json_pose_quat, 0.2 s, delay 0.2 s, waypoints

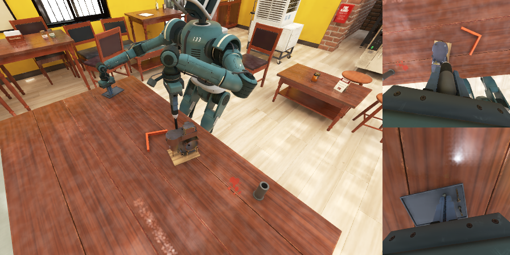R 506 -498 17, 0 0 -100, 96 29 0, 3. L 459 283 318, 1 1 -100, -34 -94 -1, 30. Base. Camera 802 780 766, -48 -53 -70, -75 66 1
{"right": {"position": [0.506, -0.498, 0.017], "rotation": [0.000, -0.597, -0.802, -0.001], "gripper": 0.003}, "left": {"position": [0.459, 0.283, 0.318], "rotation": [0.006, -0.985, 0.170, -0.004], "gripper": 0.030}, "base": [0.000, 0.000, 0.000]}

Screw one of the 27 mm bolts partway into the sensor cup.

{"right": {"position": [0.506, -0.497, 0.028], "rotation": [0.004, -0.593, -0.805, -0.003], "gripper": 0.000}, "left": {"position": [0.458, 0.283, 0.319], "rotation": [0.003, -0.985, 0.171, -0.002], "gripper": 0.000}, "base": [0.000, 0.001, 0.001]}
